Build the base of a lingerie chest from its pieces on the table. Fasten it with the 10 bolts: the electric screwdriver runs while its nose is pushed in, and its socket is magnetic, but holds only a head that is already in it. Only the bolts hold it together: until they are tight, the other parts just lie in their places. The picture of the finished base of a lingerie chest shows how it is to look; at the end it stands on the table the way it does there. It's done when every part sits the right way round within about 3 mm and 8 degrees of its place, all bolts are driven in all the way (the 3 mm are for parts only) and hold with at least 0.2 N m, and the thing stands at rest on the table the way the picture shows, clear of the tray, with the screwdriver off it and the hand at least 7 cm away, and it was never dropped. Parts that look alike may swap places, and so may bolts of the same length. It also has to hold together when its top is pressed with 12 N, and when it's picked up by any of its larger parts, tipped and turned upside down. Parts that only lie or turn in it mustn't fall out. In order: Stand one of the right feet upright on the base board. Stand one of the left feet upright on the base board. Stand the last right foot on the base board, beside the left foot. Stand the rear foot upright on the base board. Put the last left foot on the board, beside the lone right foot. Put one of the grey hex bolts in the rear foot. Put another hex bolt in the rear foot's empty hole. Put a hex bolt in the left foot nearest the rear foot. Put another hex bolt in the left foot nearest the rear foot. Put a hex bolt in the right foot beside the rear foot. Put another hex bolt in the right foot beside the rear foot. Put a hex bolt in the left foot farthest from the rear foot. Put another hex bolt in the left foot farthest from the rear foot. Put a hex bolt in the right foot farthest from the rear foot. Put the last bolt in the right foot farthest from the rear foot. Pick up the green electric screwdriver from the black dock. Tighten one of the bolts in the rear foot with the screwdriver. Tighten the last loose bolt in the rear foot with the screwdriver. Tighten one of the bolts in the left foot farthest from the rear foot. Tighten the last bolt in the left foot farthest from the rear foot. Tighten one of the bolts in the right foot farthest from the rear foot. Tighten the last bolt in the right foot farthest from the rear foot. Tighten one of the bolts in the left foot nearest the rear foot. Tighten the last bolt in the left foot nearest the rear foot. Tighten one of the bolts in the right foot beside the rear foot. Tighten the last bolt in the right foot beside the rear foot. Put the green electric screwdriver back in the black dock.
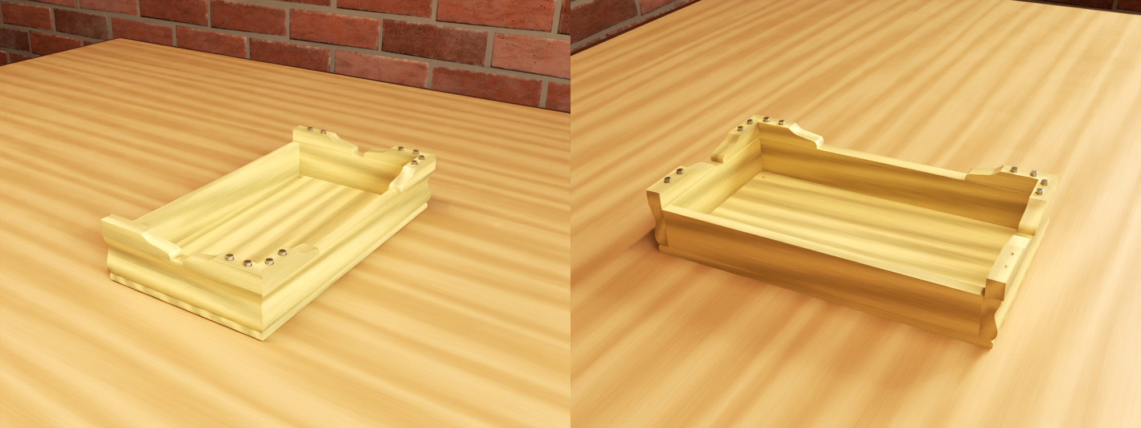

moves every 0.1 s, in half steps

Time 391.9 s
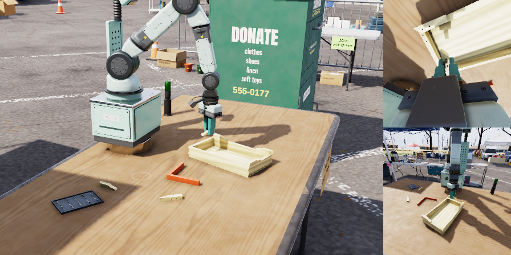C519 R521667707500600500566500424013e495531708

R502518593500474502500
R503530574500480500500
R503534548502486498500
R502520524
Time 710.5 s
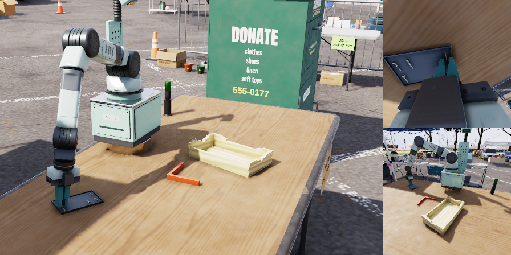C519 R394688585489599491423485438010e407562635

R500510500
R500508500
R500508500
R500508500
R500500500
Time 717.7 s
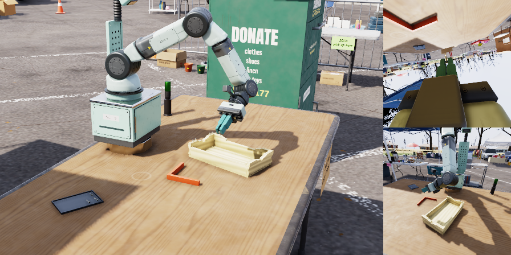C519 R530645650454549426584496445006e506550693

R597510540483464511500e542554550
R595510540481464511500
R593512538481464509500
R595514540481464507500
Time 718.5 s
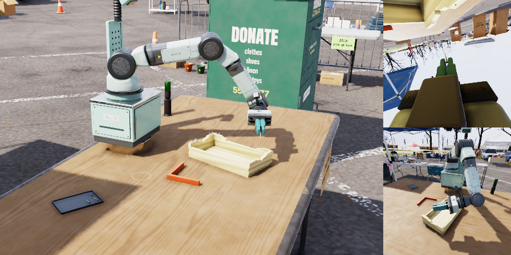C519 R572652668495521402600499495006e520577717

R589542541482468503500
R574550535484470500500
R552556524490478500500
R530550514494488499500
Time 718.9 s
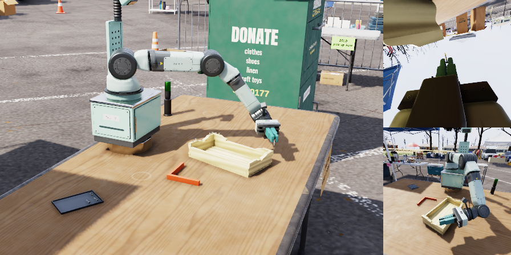C519 R586663675513511401599500513006e522596725

R513530506
R504508501500498500500
R500500498
hold
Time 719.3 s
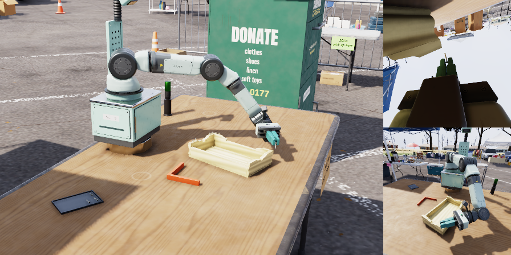C519 R587665675514510402599500514006e522601726

R500500498500500500500
hold
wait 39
R498500498e501498492
R494500499
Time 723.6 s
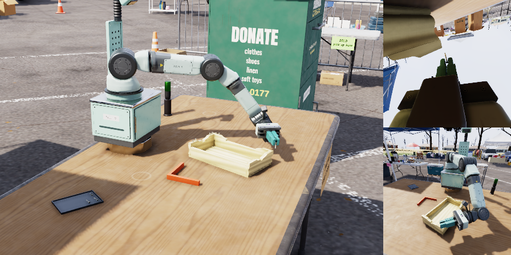C519 R587665675514510402599500514006e522600725

R490500498
R490500498
R490500498
R490502498
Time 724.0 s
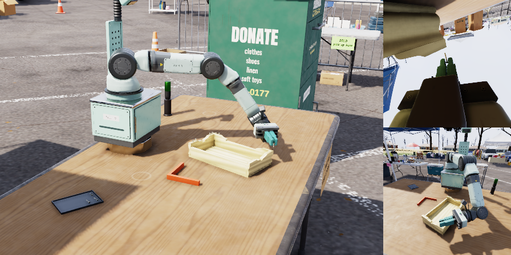C519 R584665674514510402599500514006e522598725

R490502498
R490502498
R490502498
R490502498
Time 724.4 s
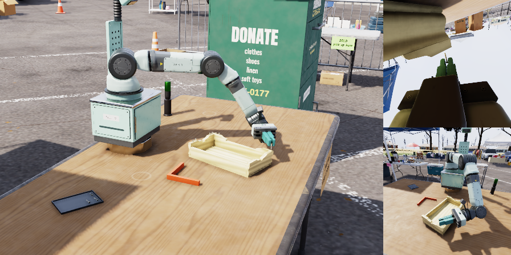C519 R582666674514510402599500514006e522597725

R490502500
R488502500
R490504498
R491506497
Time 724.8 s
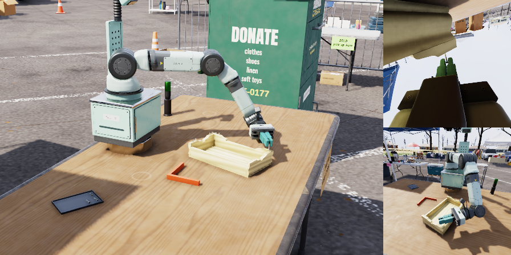C519 R580666674514510402599500514006e522595725

R491508497
R493508497
R495508497
R498506498
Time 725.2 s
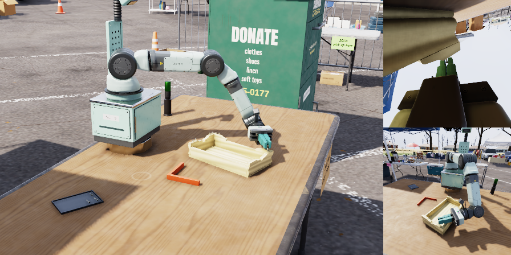C519 R578668673514510402599500514006e522596725

R498504500
R500504500
hold
R500502498
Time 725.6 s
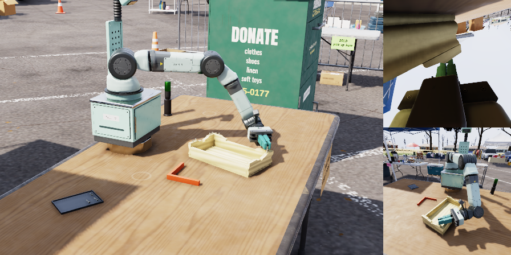C519 R578669673514510402599500514006e522597725

R502500498
R502500500
R500500502
R498502502
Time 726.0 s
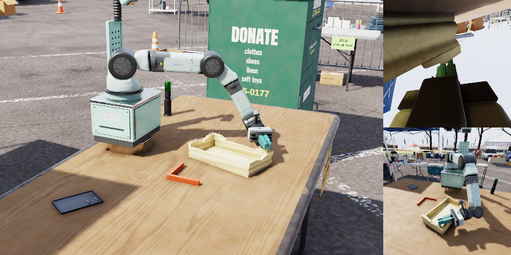C519 R578669673514510402599500514006e522597725

R498502500
hold
R500500498
hold
R502502500
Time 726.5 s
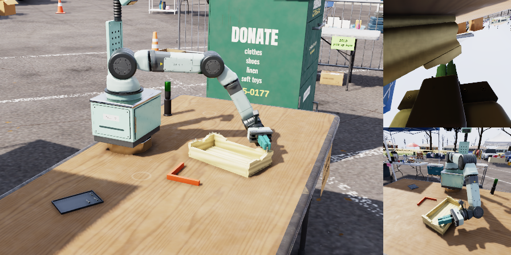C519 R578669673514510402599500514006e522597725

hold
hold
R498502500
R498502500
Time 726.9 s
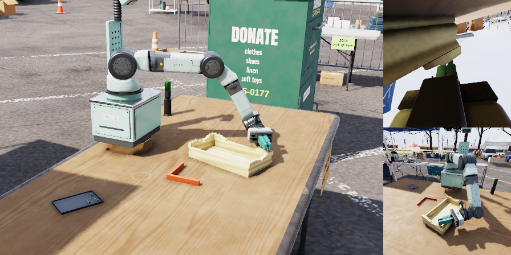C519 R578669673514510402599500514006e522597725

R500504502
R500508502
R500510500
R500510498
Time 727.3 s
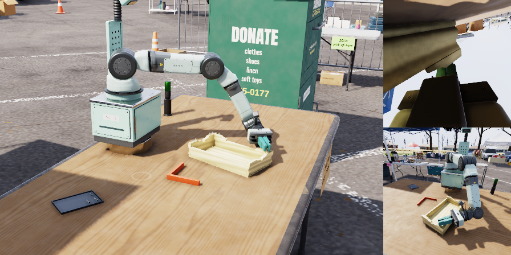C519 R578671673514510402599500514006e522599725

hold
hold
hold
hold
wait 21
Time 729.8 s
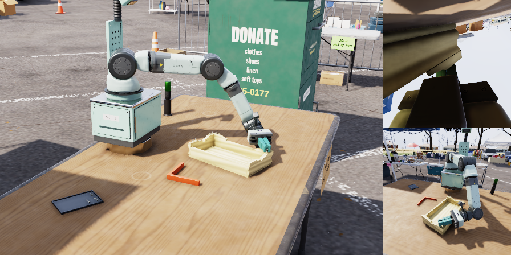C519 R578671673514510402599500514006e522599725

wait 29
R500500500500500500514
R500500500500500500504
hold
hold
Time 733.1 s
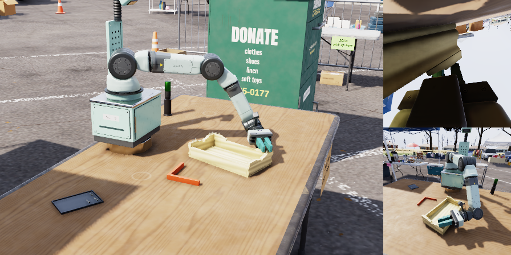C519 R578672673514510402599500514012e522599725

R498498502
R499494508
R500488512
R498482512
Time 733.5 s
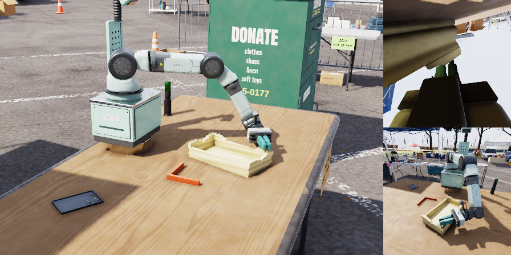C519 R578670675514510402599500514010e522598726

R491478507502506500500
R477476495504520499500
R459478482508534501500
R441484475512548498500
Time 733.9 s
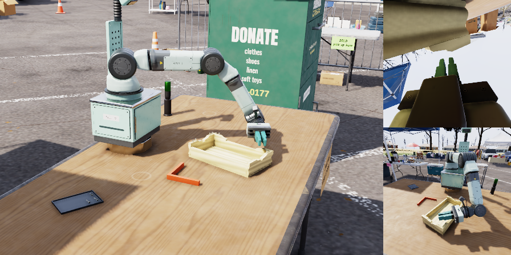C519 R571665673497515401600500497010e522594724

R431488472514558496518e502494449
R427492473516562496500
R427494471515562494500
R429498472513560492500
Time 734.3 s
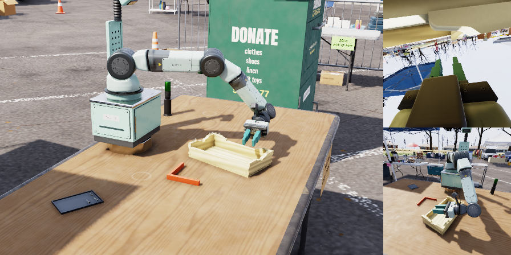C519 R556663667455526415588498453028e522593713

R431500474513560492500
R434502478511560490500
R436500479508560489500
R438502481508560487500
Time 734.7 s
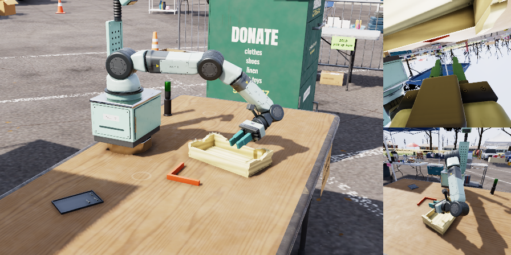C519 R541663663425537445559497419028e520593700

R438502479508562487500
R438502481506560485500
R438502481504560485500e469474414
R441504483502560486500
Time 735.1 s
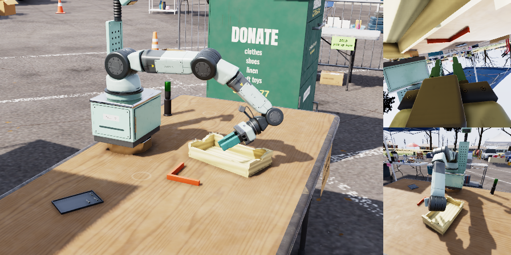C519 R528664659414548484517496401028e515588683

R442504480500562484500
R445502482498560484500
R446502480498558484500
R446502476496560484500
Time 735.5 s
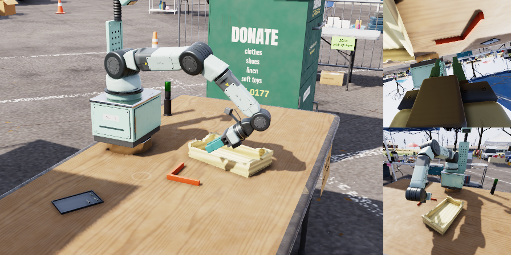C519 R516664655421558520471495404028e505580666

R450502475494560487500
R452504475492560487500
R454504475490558487500
R454506475488560490500
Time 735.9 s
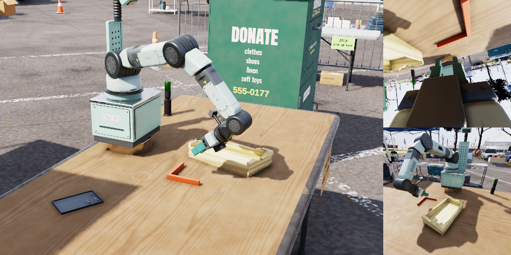C519 R505665649443567547432493427028e490570653

R452506475488560490500e422460451
R451504473489558492500
R453502471487558494500
R455504470485558494500
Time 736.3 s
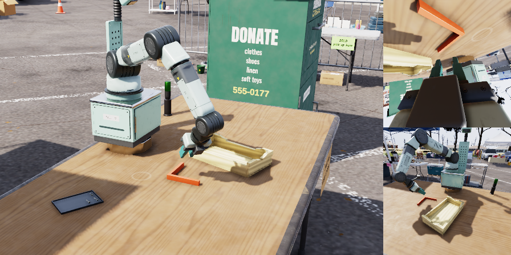C519 R495666644471575560407492464028e474562644

R452504467483560496500
R454506466486558498500
R452506467486558500500
R450506465484560502500
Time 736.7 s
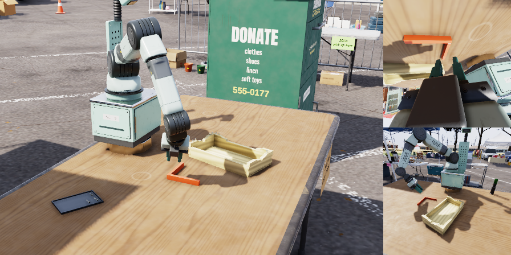C519 R486668638495581559400491504028e459554641

R452504465484558504500
R452506465486556504500
R448508463485558506500
R448508463487558508500
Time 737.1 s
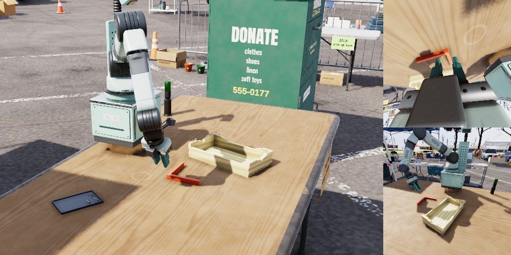C519 R473669629517588545415490552028e448548641

R445508460487560510500e454484501
R446508462490558512500
R444508462492558513500
R446508464492556513500
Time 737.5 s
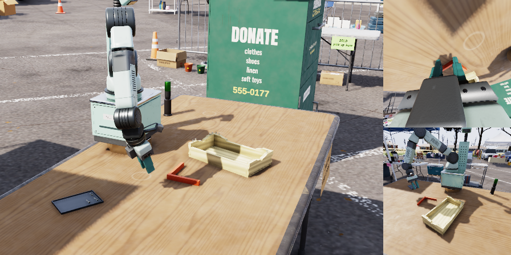C519 R461671621525592529447488584028e440545641

R442508462492558515500
R442508466496558515500
R444510466498558514500
R444512466498558516500
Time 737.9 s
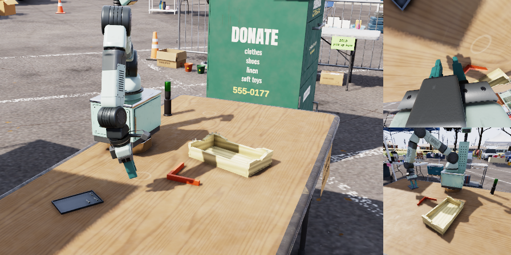C519 R449673613524596515490487599028e437544642

R442512466500558516500
R444512464502556516500
R442512462504558516500
R442514466504558514500
